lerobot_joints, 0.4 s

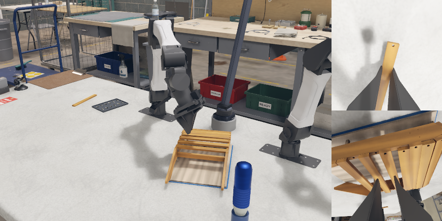R joints 50 14 95 55 64 -60, 271 19 98, -18 47 -86, -92 -40 -3, 24. L joints -62 13 108 59 91 -27, 173 562 45, 0 2 -100, -58 82 2, 15. Camera 1151 657 618, -71 -59 -38, -64 77 -2
{"right_j1.pos": 50.4, "right_j2.pos": 13.7, "right_j3.pos": 95.4, "right_j4.pos": 54.8, "right_j5.pos": 64.0, "right_j6.pos": -59.7, "right_grip.pos": 32, "left_j1.pos": -62.3, "left_j2.pos": 12.8, "left_j3.pos": 107.7, "left_j4.pos": 58.6, "left_j5.pos": 90.8, "left_j6.pos": -27.1, "left_grip.pos": 20}

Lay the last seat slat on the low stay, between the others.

{"right_j1.pos": 38.9, "right_j2.pos": 15.4, "right_j3.pos": 93.2, "right_j4.pos": 57.0, "right_j5.pos": 65.4, "right_j6.pos": -62.7, "right_grip.pos": 32, "left_j1.pos": -44.0, "left_j2.pos": 12.7, "left_j3.pos": 105.1, "left_j4.pos": 61.4, "left_j5.pos": 90.8, "left_j6.pos": -25.8, "left_grip.pos": 7}
